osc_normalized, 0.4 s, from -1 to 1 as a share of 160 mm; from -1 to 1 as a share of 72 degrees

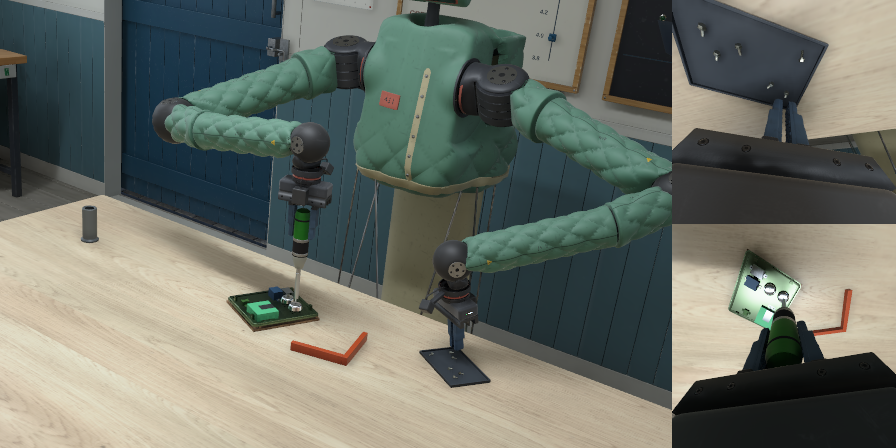R 653 57 220, 1 0 -100, -29 96 0, 36. L 532 418 29, -18 10 -98, -50 -87 0, 7. Base. Camera 2083 1066 898, -79 -51 -35, -57 82 9

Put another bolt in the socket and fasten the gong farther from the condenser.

[-0.017, -0.012, -0.023, 0.000, 0.000, 0.000, 0.53, 0.000, 0.000, 0.000, 0.000, 0.000, 0.000, 0.85, 0.000, 0.000, 0.000]
